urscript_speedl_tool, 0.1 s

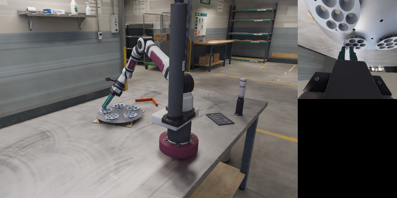R -271 453 1175, -59 78 -20, 32 -1 -95, 13. Camera 510, 0 33 94, 100 1 0

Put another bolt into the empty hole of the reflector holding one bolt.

speedl(in_tool([-0.011, -0.010, -0.017, 0.00, 0.00, 0.00]), a=5)
rq_move(214)
